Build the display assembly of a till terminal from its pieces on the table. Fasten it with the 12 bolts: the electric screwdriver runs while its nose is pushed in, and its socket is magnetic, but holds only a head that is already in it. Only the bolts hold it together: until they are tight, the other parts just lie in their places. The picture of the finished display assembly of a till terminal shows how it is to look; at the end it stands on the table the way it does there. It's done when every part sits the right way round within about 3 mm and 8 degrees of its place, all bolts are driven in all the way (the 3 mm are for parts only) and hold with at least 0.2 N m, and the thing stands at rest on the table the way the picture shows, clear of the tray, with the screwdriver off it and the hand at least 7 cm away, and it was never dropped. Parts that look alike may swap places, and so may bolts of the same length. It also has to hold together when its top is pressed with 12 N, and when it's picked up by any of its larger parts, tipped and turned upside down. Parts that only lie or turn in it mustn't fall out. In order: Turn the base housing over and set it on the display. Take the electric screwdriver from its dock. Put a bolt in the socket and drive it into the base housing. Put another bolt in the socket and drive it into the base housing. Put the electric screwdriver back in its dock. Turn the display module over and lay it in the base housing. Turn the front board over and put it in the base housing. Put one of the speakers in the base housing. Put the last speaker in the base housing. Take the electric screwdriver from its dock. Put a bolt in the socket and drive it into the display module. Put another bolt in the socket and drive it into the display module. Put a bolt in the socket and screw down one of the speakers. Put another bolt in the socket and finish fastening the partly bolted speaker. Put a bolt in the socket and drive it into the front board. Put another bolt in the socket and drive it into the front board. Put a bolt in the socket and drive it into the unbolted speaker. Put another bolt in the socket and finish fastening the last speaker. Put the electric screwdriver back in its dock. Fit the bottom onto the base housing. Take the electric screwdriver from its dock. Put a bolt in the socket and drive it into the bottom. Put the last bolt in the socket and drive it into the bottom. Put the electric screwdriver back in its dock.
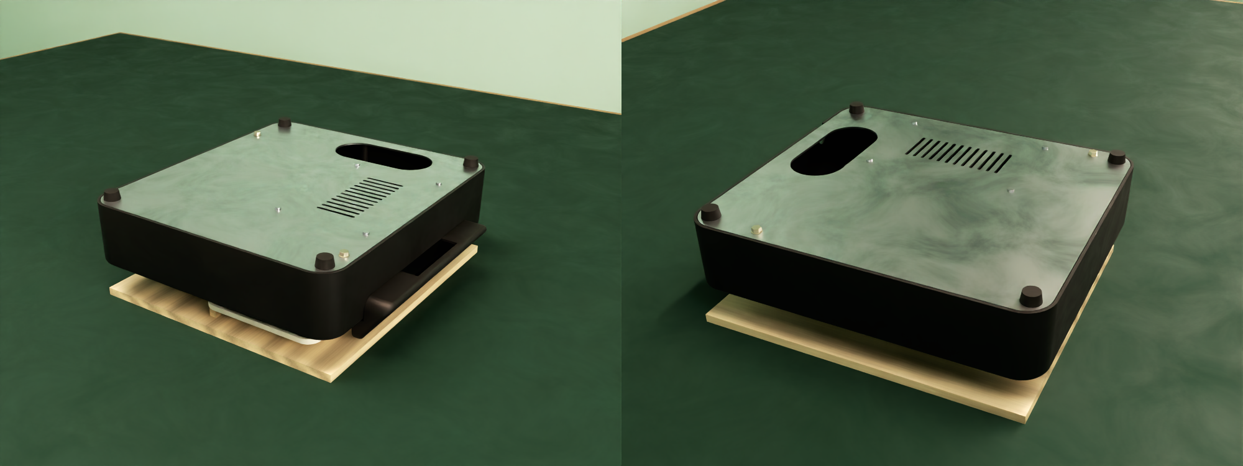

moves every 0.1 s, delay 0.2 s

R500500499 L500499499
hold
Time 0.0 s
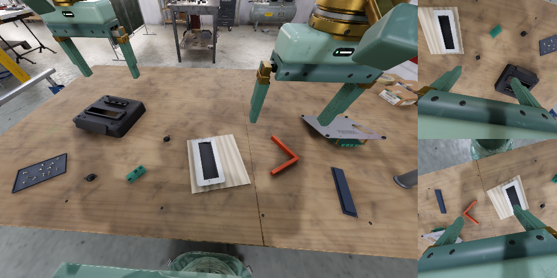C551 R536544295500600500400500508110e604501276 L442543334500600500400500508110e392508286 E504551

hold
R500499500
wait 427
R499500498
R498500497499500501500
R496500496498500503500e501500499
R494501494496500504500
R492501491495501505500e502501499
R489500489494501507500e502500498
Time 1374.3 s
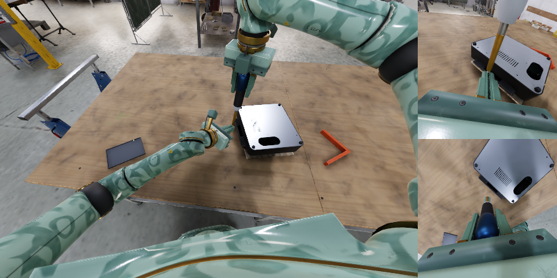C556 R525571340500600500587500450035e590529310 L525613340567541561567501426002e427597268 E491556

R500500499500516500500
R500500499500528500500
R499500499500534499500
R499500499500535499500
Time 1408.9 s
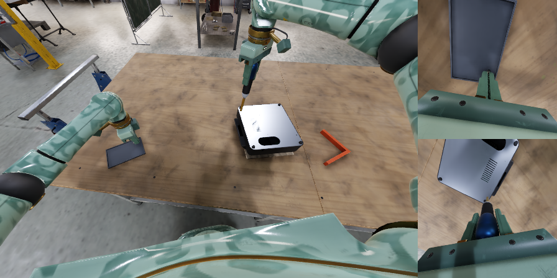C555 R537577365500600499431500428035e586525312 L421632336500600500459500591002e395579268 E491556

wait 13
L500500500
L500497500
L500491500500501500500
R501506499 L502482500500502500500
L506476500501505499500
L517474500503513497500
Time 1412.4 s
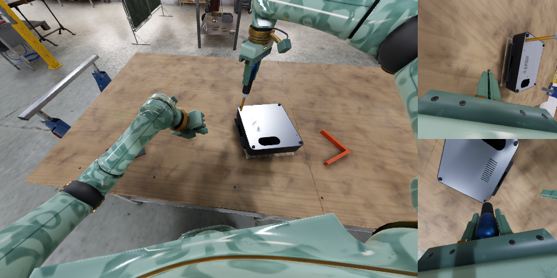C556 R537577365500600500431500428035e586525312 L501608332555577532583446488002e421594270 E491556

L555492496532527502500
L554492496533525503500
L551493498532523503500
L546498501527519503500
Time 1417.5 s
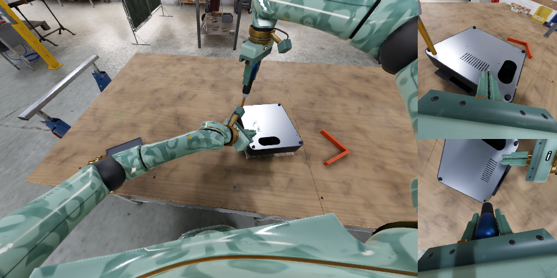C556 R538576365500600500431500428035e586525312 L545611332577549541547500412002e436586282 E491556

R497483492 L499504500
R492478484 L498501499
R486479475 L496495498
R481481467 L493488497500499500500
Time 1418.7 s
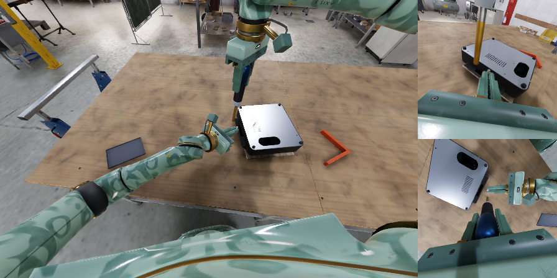C556 R524567341501600499430500428035e588514308 L527610335574531560563501422002e424596268 E491556

R500500500 L502504507
L503502503
hold
hold
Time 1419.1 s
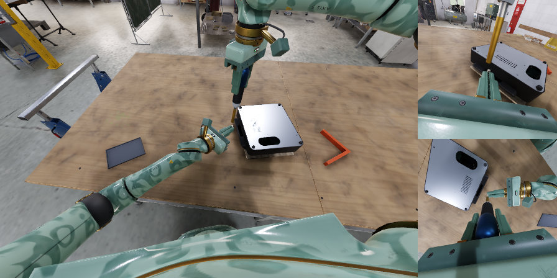C556 R524568341501600499430500428035e588515308 L525613340572525565567501426002e426602262 E491556

R500498499
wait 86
R500499499
R501502499
R502505498
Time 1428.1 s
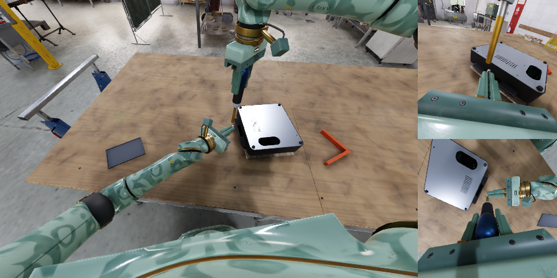C556 R524568341501600499430500428035e588515308 L525614340572525565567501426002e427602262 E491556

R502507498
R502507497
R502505497 L500498499
R501502498
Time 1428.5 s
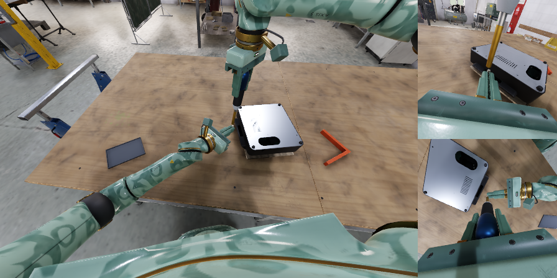C556 R525571341501600499431500428035e589516308 L525614340572525565567501426002e427602262 E491556

R501500499 L500499500
hold
hold
hold
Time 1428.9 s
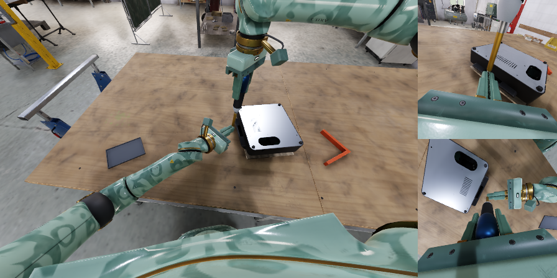C556 R525572340500600499430499428035e590517308 L525613340572525565567501426002e427601262 E491556

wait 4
R500499499
hold
R500500499500492500500
R501500499500479500500
R501500499500469500500
R499500499500465499500
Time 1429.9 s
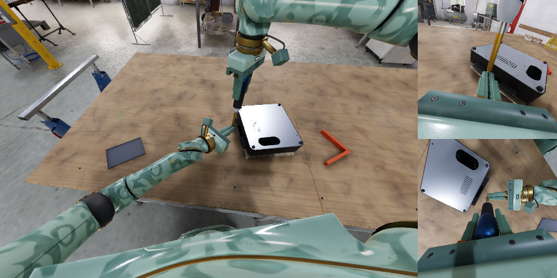C556 R525572340500600499437499422035e590518308 L525613340571525565567501426002e427601262 E491556

R499500499500465499500
R499499499500465499500
R501499499500465500500
R501500499500465500500
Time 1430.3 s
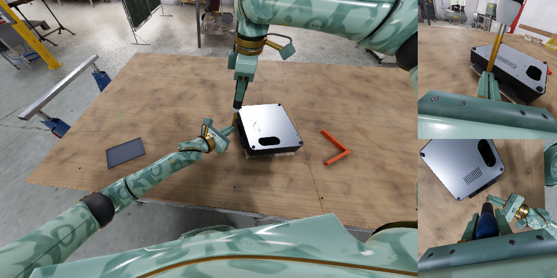C556 R525573340501600499483500402035e590522309 L525613340571525565567501426001e427601262 E491556

R501500499500466500500
R499500499500466499500
R499501499500465499500
R500501498500465499500
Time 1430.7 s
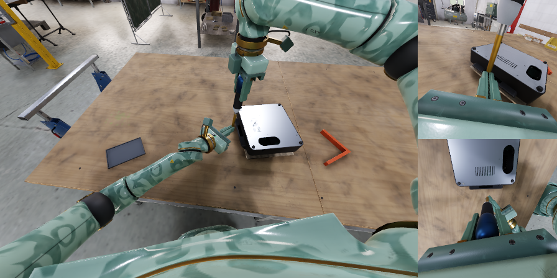C556 R525573340500600500534500406035e590527310 L525613340571525565567501426001e427601262 E491556

R501501500499465500500
R502501501499465500500
R500501499500473499500
R500501499500487499500
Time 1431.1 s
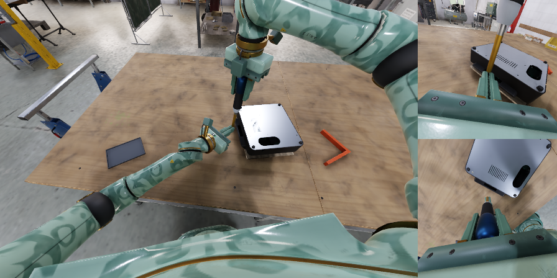C556 R525573340500600500576500435035e590532311 L525614340571526565567501426002e427601262 E491556

R500500500
hold
hold
Re503493499
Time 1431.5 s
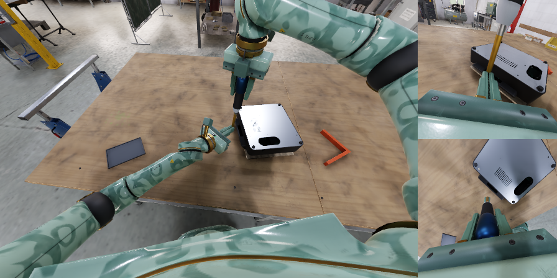C556 R525573340500600500587500450035e589534311 L525614340571526565567501426001e427601262 E491556

Re503493499
hold
hold
hold
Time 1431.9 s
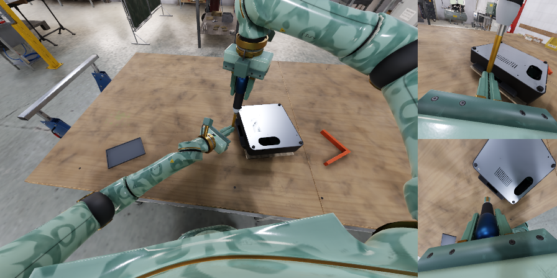C556 R525573340500600500587500450035e590533311 L525614340571526565567501426001e427601262 E491556

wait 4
R500500499
hold
R499500497501502499500
R499500498500513499500
R500501499500526500500
R500500499500533500500
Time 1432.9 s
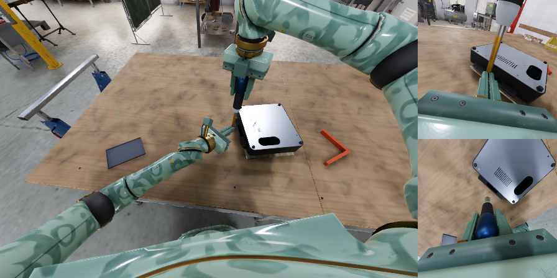C556 R525573340501600501586500449035e590532311 L525614340571525565567501426001e427601262 E491556

R500500499500535500500
R500500498500535500500
R500500498500535500500
R500500498500535500500
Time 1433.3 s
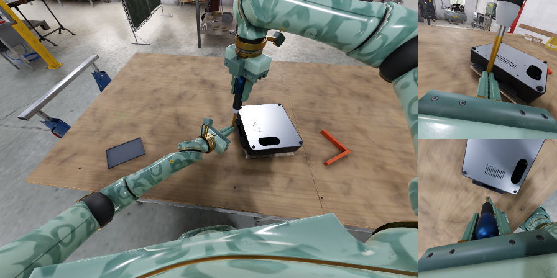C556 R525574340501600500556500417035e590528310 L525614340571525565567501426001e427601262 E491556

R500500499499535500500
R500500499499534500500
R501500499499534500500
R501500499499535500500
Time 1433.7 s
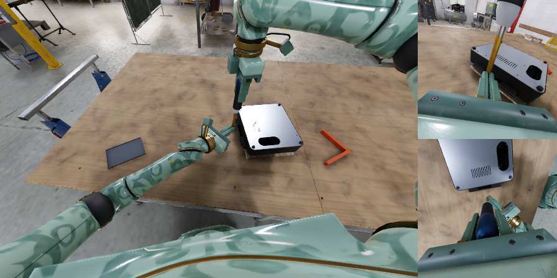C556 R525574340501600500507500400035e590523310 L525614340572525565567501426001e427601262 E491556

R500500498500535500500
R500500498500535500500
R500499499499533500500
R500499499499522500500
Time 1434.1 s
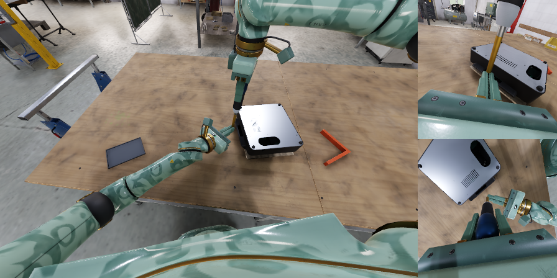C556 R525574340501600500457500410035e590518308 L525614340572525565567501426001e427601262 E491556

hold
hold
R500500499499500500500
Re498495499
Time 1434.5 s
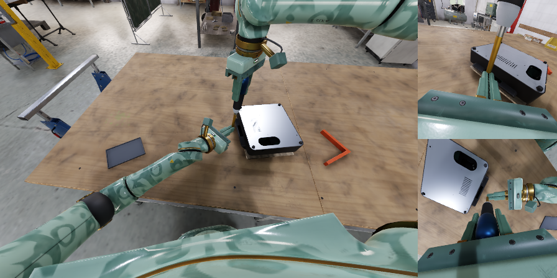C556 R525574340501600499430500428035e590515308 L525613340572525565567501426001e427601262 E491556

Le501501499
hold
hold
hold
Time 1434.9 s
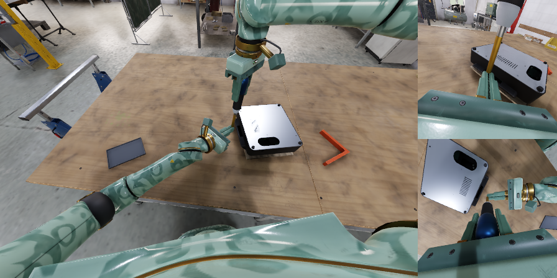C556 R525574341501600499430500428035e589515308 L525614340572525565567501426001e427601262 E491556

hold
hold
hold
hold
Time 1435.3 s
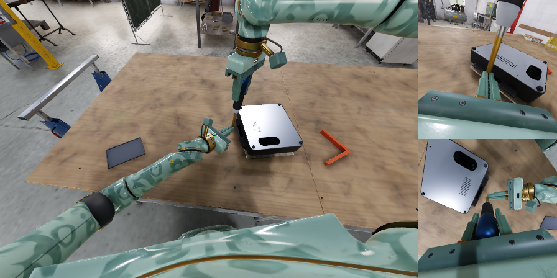C556 R525573340501600499430500428035e589514308 L525613340571525565567501426001e427602262 E491556

hold
hold
hold
hold
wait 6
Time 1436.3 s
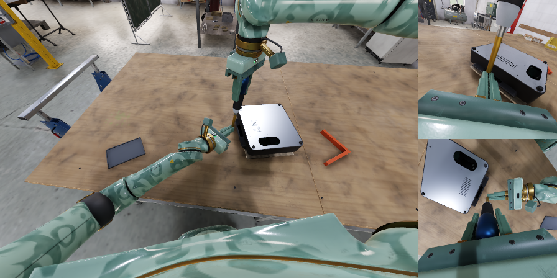C556 R525574340501600499430500428035e589514308 L525613340571525565567501426002e427602262 E491556

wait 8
L500498499500500499514
L500499499500500499508
hold
hold
hold
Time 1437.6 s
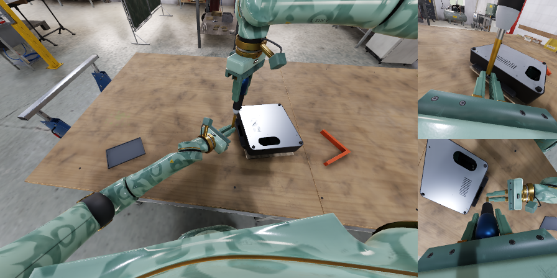C556 R525574340501600499430500428035e589514308 L525613340572525565567500426010e427602262 E491556

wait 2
R500496500
R500493500 L500500500500500501497
R503487499 L500500500500500501509
R508482498 L500499499500500500504
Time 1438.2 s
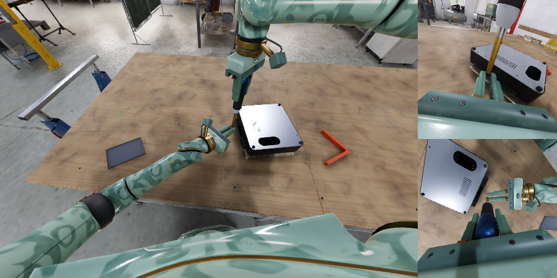C556 R525573340500600499430499428035e589514308 L525613340572525565567500426010e427602262 E491556

R519482496 L497497496
R530486495 L493495492501500500490
R540491494 L487492486
R547495492 L480488481500500500500
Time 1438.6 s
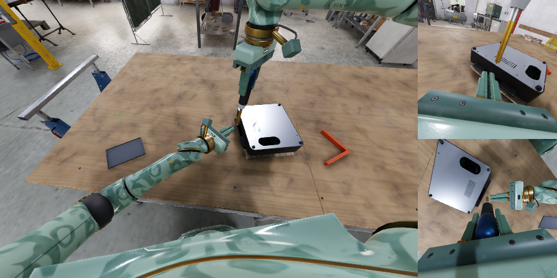C556 R531567339500600499430499428035e593511305 L525613339572525565567500426000e426602262 E491556

R552498491 L479487481
R554499491 L482490484
R554500491 L488493490
R552501491 L495496495
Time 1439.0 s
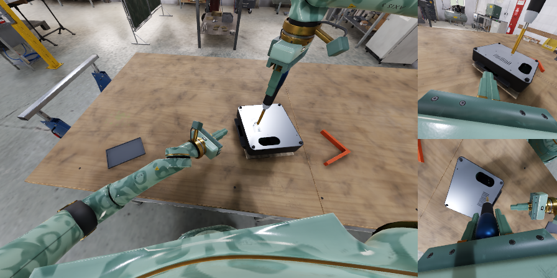C556 R551566336500600499430499428035e608513296 L517609332572525565567501426000e418602257 E491556

R551501491 L499498498
R552500491
R547501492
R539504494
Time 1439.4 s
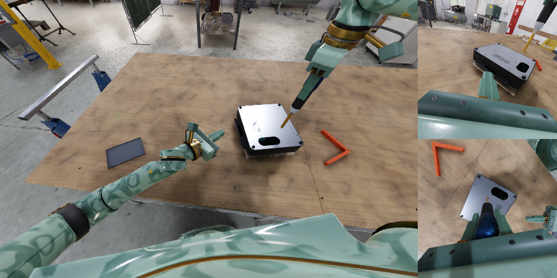C556 R573566333500600499430499428035e622519284 L514607330572525565567501426000e414601255 E491556

R526505497
R514505498
R506503499
hold
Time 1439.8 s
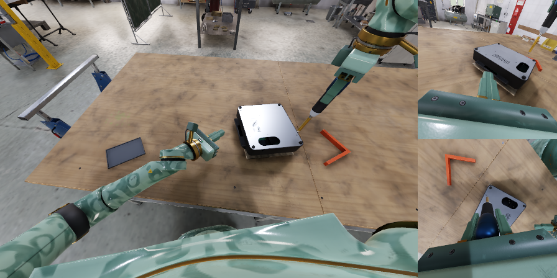C556 R587568331500600499430499428035e629525274 L514607330572525565567501426000e414601255 E491556

hold
hold
hold
hold
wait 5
